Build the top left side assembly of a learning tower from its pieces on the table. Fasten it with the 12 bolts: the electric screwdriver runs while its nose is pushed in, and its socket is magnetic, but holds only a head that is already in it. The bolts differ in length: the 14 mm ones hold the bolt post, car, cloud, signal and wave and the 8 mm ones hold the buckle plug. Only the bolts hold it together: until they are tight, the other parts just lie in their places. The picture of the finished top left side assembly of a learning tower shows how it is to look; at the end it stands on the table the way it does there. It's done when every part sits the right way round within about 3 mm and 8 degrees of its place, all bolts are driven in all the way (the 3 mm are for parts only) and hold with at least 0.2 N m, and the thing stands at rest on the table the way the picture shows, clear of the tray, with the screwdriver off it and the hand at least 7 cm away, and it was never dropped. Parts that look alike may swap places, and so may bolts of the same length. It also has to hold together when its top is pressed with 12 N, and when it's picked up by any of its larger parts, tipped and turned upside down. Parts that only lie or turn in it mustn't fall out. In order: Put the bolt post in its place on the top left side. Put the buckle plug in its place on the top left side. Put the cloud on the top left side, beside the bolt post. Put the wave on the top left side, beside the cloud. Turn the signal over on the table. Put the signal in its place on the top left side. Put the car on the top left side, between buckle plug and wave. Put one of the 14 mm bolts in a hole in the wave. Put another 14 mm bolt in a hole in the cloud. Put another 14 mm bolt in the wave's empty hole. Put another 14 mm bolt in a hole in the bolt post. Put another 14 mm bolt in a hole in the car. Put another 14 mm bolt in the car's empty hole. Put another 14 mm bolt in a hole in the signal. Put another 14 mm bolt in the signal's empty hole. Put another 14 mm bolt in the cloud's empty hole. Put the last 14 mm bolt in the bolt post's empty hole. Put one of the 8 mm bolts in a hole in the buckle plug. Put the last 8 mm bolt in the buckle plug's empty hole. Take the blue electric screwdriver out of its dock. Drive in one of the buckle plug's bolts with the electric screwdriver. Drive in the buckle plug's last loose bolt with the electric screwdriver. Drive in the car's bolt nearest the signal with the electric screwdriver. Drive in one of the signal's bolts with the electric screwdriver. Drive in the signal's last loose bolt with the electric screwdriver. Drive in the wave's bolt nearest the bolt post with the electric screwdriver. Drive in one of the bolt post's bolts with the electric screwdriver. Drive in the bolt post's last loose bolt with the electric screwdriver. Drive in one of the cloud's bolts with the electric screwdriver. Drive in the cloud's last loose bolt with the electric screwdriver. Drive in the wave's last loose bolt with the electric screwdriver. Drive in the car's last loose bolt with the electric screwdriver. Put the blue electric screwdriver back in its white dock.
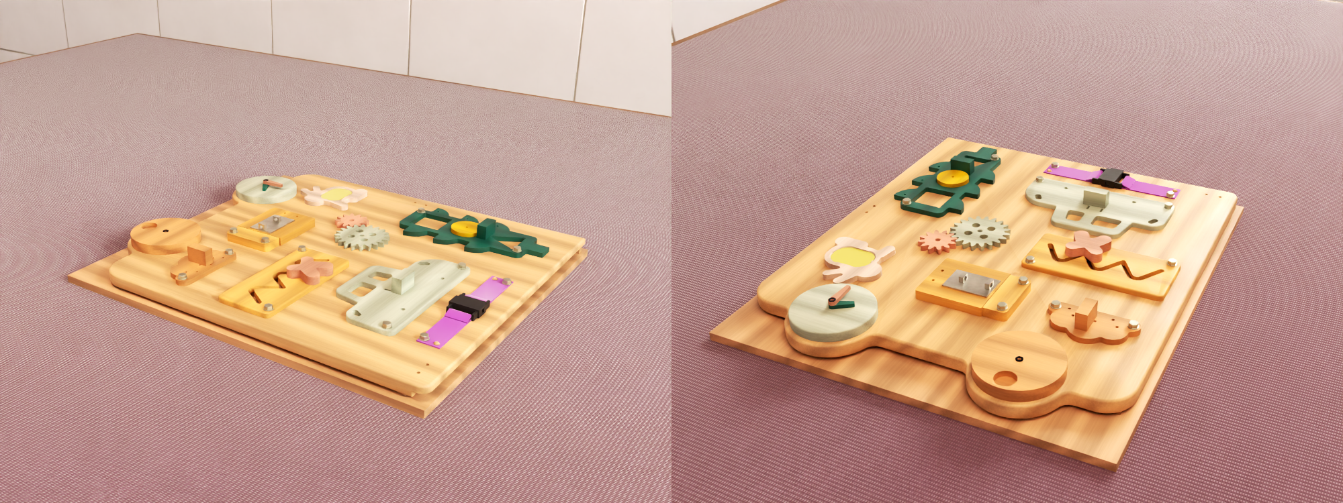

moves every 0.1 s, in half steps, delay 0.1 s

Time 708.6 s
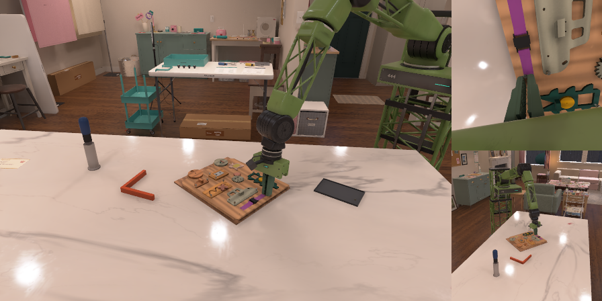C527 R535648451494599489426503568006e591489495

hold
hold
hold
hold
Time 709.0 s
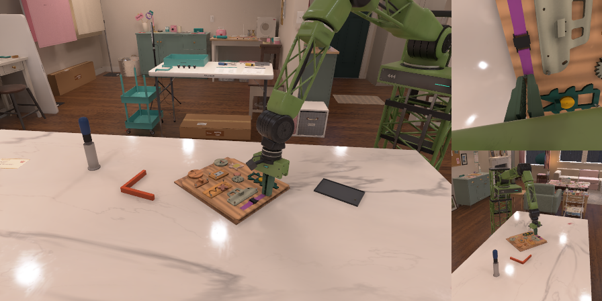C527 R535648451494599489426503568006e591489495

hold
hold
hold
hold
